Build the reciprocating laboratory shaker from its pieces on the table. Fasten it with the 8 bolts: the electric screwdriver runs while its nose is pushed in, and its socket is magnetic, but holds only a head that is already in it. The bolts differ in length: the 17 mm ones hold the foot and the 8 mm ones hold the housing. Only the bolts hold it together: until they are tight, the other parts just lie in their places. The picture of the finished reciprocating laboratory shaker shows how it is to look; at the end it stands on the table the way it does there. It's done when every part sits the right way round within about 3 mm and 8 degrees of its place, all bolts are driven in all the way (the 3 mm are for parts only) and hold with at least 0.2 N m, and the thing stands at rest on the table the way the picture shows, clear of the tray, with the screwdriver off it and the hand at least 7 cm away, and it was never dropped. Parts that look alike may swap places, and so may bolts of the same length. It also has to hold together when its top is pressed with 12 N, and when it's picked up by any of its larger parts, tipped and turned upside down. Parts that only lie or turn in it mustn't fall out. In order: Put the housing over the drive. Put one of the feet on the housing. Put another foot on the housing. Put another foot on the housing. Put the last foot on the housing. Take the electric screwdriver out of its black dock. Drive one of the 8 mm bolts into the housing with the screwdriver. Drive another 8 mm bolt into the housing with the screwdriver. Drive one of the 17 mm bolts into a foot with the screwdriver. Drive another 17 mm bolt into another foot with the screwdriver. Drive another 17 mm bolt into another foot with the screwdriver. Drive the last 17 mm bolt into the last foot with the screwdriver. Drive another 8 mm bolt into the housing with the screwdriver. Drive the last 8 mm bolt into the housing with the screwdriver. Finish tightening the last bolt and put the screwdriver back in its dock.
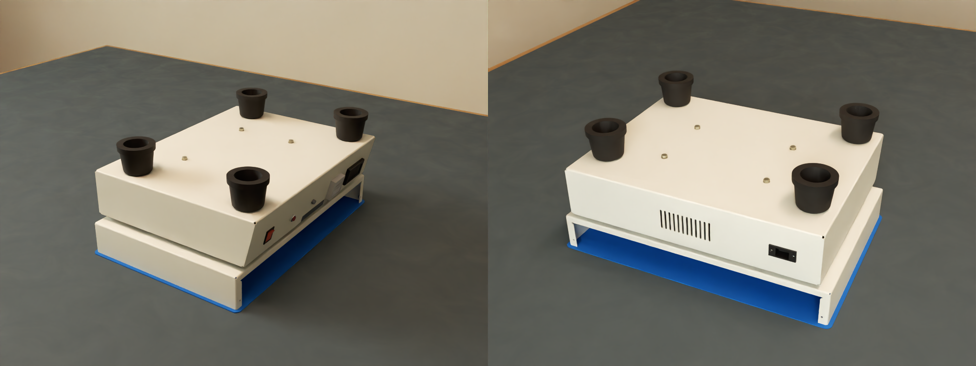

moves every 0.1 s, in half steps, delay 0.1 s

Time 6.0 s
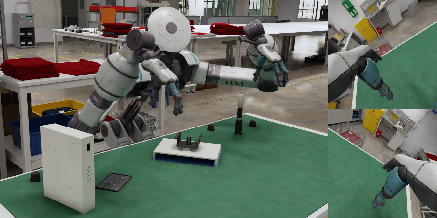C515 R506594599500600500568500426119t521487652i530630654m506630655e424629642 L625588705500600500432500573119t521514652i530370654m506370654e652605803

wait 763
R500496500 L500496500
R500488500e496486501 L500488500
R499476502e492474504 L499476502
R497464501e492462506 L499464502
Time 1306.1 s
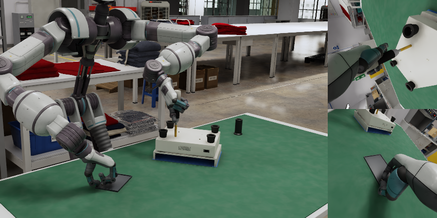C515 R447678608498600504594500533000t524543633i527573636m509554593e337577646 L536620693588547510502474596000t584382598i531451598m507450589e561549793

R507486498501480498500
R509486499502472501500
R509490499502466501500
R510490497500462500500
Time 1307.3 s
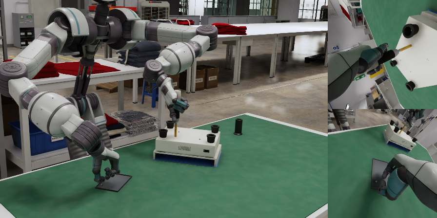C515 R451673607496600503563500578000t524544633i527573636m509554593e355582642 L536620693588547510503474596000t584382598i531451598m507450589e561549793

hold
hold
hold
hold
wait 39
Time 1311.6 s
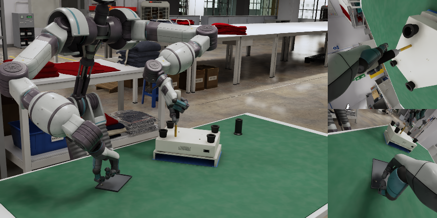C515 R451673607496600503562500578000t524544633i527573636m509554593e355582642 L536620693588547510503474596000t584382598i531451598m507450589e561549793

hold
hold
hold
hold
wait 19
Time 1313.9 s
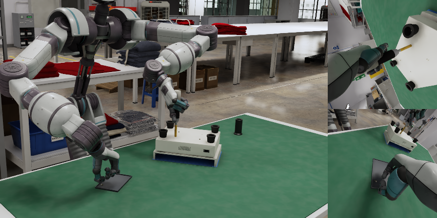C515 R451673607496600503562500578000t524544633i527573636m509554593e355582642 L536620693588547510503474596000t584382598i531451598m507450589e561549793

hold
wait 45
R497502503500496500500
R494506506500494500500
R488510511500490500500
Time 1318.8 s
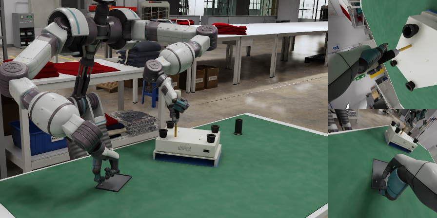C515 R450673607496600503561500579000t524544633i527573636m509554593e355582642 L536620693588547510503474596000t584382598i531451598m507450589e561549793

R482516515500486500500
R484516516500486500500
R488516511500490500500
R494514504500494500500
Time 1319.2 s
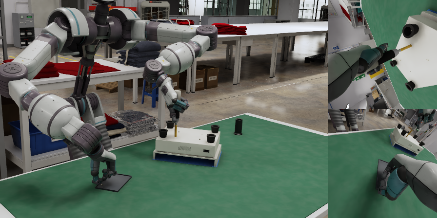C515 R447676610496600503554500584000t524544633i527573636m509554593e354583643 L536620693588547510503474596000t584382598i531451598m507450589e561549793

R497518503
R499516502
R500514500
R500508500
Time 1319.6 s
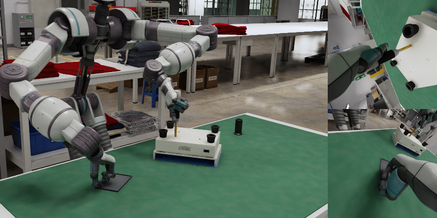C515 R447679610496600503553500585000t524544633i527573636m509554593e355585643 L536620693588547510503474596000t585382598i531451598m507450589e561549793

R500506500
R500504500
Rt500501500
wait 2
Rt499500500
hold
Rt499502500i500498500
Rt500504500i500495500
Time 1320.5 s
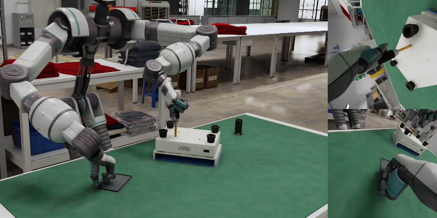C515 R447680610496600503553500585000t524545633i527572635m509554593e356585643 L536620693588547510502474596000t584382598i531451598m507450589e561549793

Rt500504500
Rt500504500i500496500
Rt500504500i500497500
Rt500500499i500499500
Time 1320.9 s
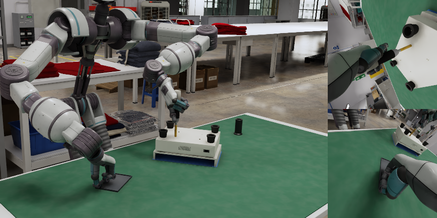C515 R447680610496600503553500585000t524549633i528567635m509554593e356585643 L536620693588547510502474596000t585382598i531451598m507450589e561549793

Rt500501499i500498499m500500497
Rt501501499m500499496
Rm500499496
R500498500m500500496
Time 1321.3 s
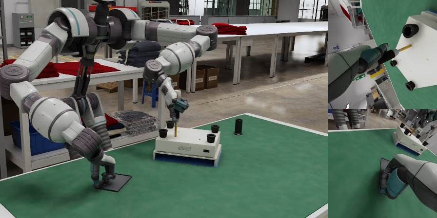C515 R447680610496600503553500585000t524549633i528566634m509553589e356585643 L536620693588547510503474596000t585382598i531451598m507450589e561549793

R501488498
Rm500501497
R503484499
R508482496
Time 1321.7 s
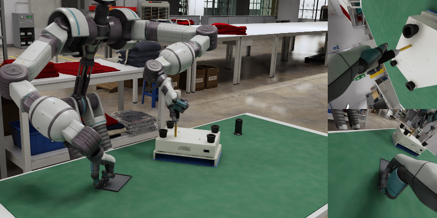C515 R447678610496600502553500585000t524549633i528566635m509554586e355584643 L536620693588547510503474596000t585382598i531451598m507450589e561549793

R514474490
R521474488
R523478487
R516486491e519492494
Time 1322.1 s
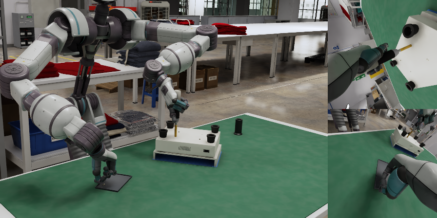C515 R450673608496600503553500585000t524549633i528566635m509554585e358583642 L536620693588547510502474596000t585382598i531451598m507450589e561549793

hold
hold
hold
hold
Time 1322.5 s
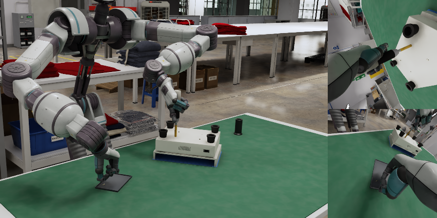C515 R451672607496600503553500585000t524549633i528566635m509554585e359582642 L536620693588547510503474596000t585382598i531451598m507450589e561549793

hold
hold
hold
hold
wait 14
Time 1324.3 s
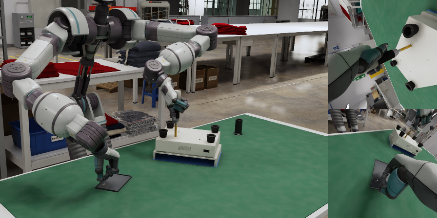C515 R451672607496600503553500585000t524549633i528566635m509554585e359582642 L536620693588547510503474596000t585382598i531451598m507450589e561549793

hold
hold
hold
hold
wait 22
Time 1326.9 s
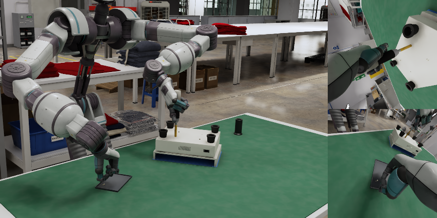C515 R451672607496600503553500585000t524549633i528566635m509554585e359582642 L536620693588547510503474596000t585382598i531451598m507450589e561549793

hold
hold
hold
hold
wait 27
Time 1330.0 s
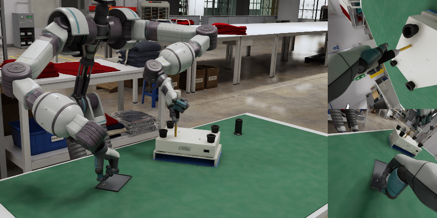C515 R451672607496600503553500585000t524549633i528566635m509554585e359582642 L536620693588547510503474596000t585382598i531451598m507450589e561549793

hold
hold
hold
hold
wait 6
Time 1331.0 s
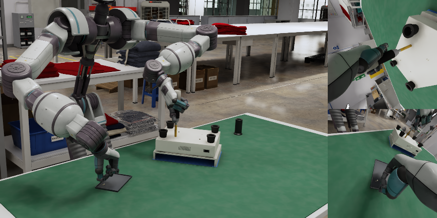C515 R451672607496600503553500585000t524549633i528566635m509554585e359582642 L536620693588547510503474596000t585382598i531451598m507450589e561549793

hold
hold
hold
hold
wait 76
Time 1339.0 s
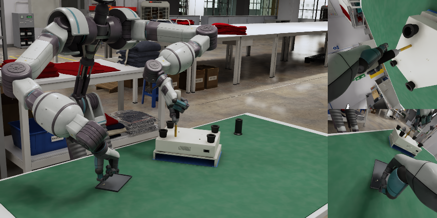C515 R451672607496600503553500585000t524549633i528566635m509554585e359582642 L536620693588547510503474596000t585382598i531451598m507450589e561549793

hold
hold
hold
hold
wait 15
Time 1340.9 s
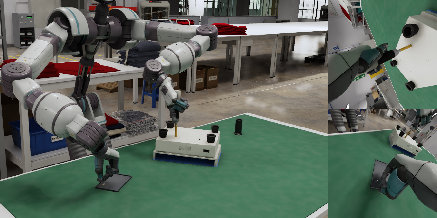C515 R451672607496600503553500585000t524549633i528566635m509554585e359582642 L536620693588547510503474596000t585382598i531451598m507450589e561549793

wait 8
R500500500500498500500i500499500
R501500503500494500500t500499500i500502500m500500503
R501500503500488500500t500496500i499505500m500500506
R503500505500480500500t500495500i499506500m500500507
R504500506500472500500i499504501m500499504
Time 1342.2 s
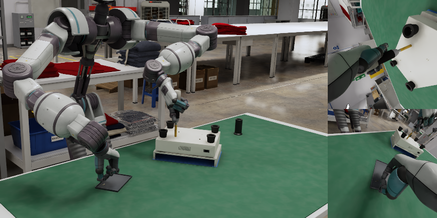C515 R451672608496600502546500589000t524546633i527571635m509554591e361583642 L536620693588547510502474596000t585382598i531451598m507450589e561549793

R504500508499464502500m499500502
R504500508499462502500
R504500508499460502500m500501501
R504500508499460502500
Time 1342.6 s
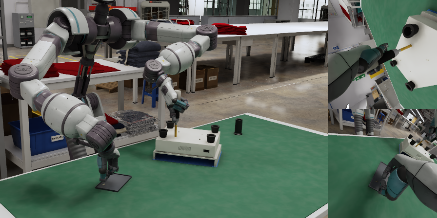C515 R452672609495600501521500598000t524544633i527572636m508554593e368584641 L536620693588547510503474596000t585382598i531451598m507450589e561549793

R503502510501460503500e537496496
R503502510501460503500
R504500508499460502500
R504500508499462502500
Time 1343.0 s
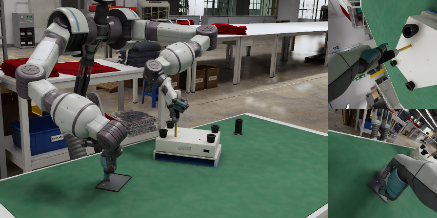C515 R452673611495600500493500600000t524544633i527572636m509554593e374584641 L536620693588547510502474596000t585382598i531451598m507450589e561549793

R504500506500466500500
R503500505500474500500
R501502504499482502500
R499500502499490502500
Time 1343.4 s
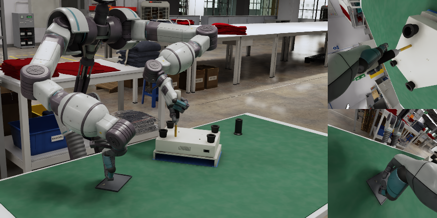C515 R453673612495600498473500596000t524544633i527572636m509554593e378584641 L536620693588547510503474596000t585382598i531451598m507450589e561549793

hold
R500500500500498500500
hold
hold
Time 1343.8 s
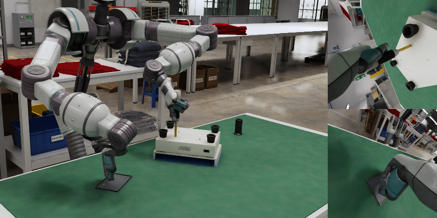C515 R453673612495600498471500596000t524544633i527572636m509554593e378584641 L536620693588547510503474596000t585382598i531451598m507450589e561549793

hold
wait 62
R496504499
R491508497
R483514494
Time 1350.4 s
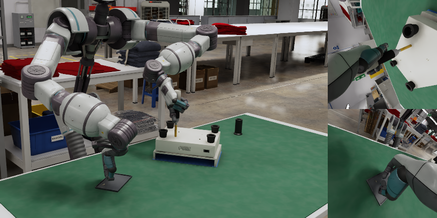C515 R452673612495600498471500596000t524544633i527572636m509554593e378584641 L536620693588547510503474596000t585382598i531451598m507450589e561549793

R479516493
R481518494
R489516494
R494514498
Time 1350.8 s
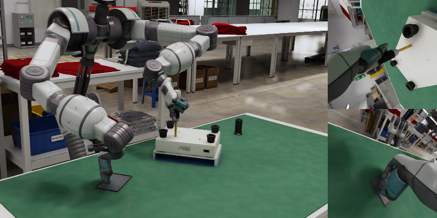C515 R448677610495600499471500596000t524544633i527572636m509554593e377585641 L536620693588547510503474596000t585382598i531451598m507450589e561549793

R498514499
R499514502
R499512502
R499508502
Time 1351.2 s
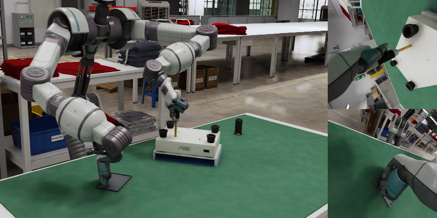C515 R448680611495600499471500596000t524544633i527572636m509554593e377586642 L536620693588547510503474596000t585382598i531451598m507450589e561549793

R498506499
hold
hold
hold
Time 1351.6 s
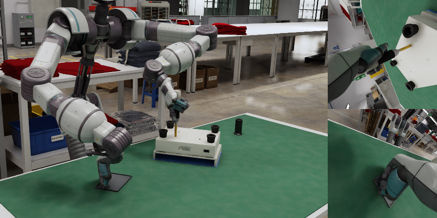C515 R448680611495600499471500596000t524544633i527572635m509555593e377586642 L536620693588547510503474596000t585382598i531451598m507450589e561549793

hold
hold
hold
Ri500501501
hold
hold
hold
hold
hold
hold
Ri499502501
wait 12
Ri500502502
hold
hold
hold
hold
Ri499501501
hold
hold
hold
hold
Ri499502501
hold
hold
hold
hold
hold
hold
hold
hold
hold
hold
hold
Ri499502500
hold
R498502499
R498498499
R496498499
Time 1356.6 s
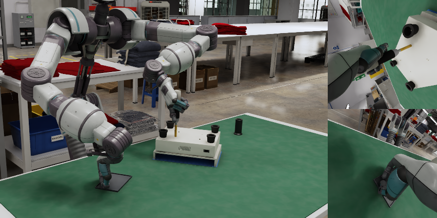C515 R448679610495600499471500596000t524544633i527574635m509555593e377586642 L536620693588547510503474596000t585382598i531451598m507450589e561549793

hold
R498502499i500500501
hold
R500504500i500499501
R500506500e503496499
hold
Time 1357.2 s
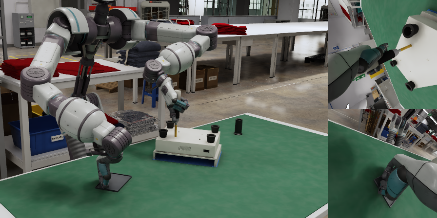C515 R448679610495600499471500596000t524544633i527572636m509555593e377586641 L536620693588547510502474596000t585382598i531451598m507450589e561549793

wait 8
Ri500501500
hold
hold
hold
hold
hold
Ri499501501
hold
hold
hold
hold
hold
Ri499501502
hold
hold
hold
hold
hold
hold
hold
Ri499502500
hold
hold
R498504499
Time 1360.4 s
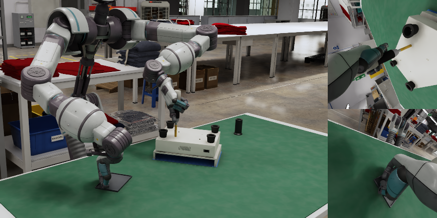C515 R448680610495600499471500596000t524544633i527572635m509555593e377586641 L536620693588547510503474596000t585382598i531451598m507450589e561549793

hold
hold
hold
hold
Ri499502502
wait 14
R498502499t500503500i500497500
Rt500504500i501495500
Rt500504500
Rt500504500i501495500
R500502500
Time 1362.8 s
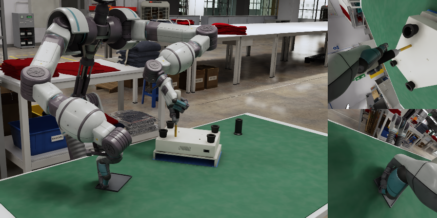C515 R448680610495600499471500596000t524548633i528567635m509555593e377585641 L536620693588547510503474596000t585382598i531451598m507450589e561549793

Rt500503500i500498500
Rt500501499i500498499m500500499
Rt500502499i500497499m500499496
hold
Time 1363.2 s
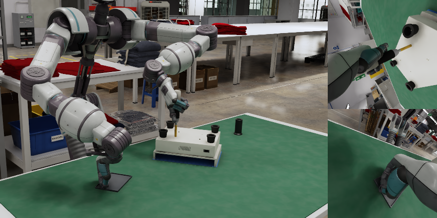C515 R448680610495600499471500596000t524549633i528566635m509554591e377585641 L536620693588547510502474596000t585382598i531451598m507450589e561549793

Rm500500496
Rm500500496
hold
Rm500500497
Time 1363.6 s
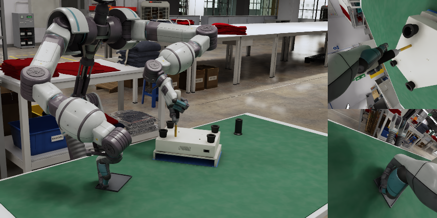C515 R448680610495600499471500596000t524549633i528565635m509554587e377585641 L536620693588547510502474596000t585382598i531451598m507450589e561549793

hold
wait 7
R500498500
R500494500
R500488500
